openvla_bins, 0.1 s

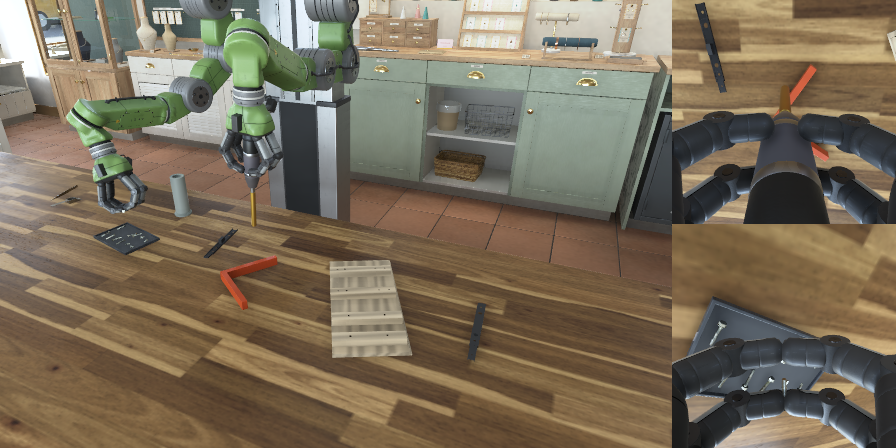R -534 -33 1246, 33 92 20, 93 -29 -21, 0, tips 18 -7 129, 18 6 129, -18 7 129, -18 -7 129. L -176 -108 1004, -6 85 52, 89 28 -36, 13, tips 19 15 129, 18 -14 129, -18 -12 130, -18 14 130. Base. Camera 589, -1 -89 -46

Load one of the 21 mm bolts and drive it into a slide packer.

130 127 124 105 111 115 0 128 128 128 128 128 128 128 128 128 128 128 128 114 125 132 131 123 129 0 128 128 128 128 128 128 128 128 128 128 128 128 128 128 128
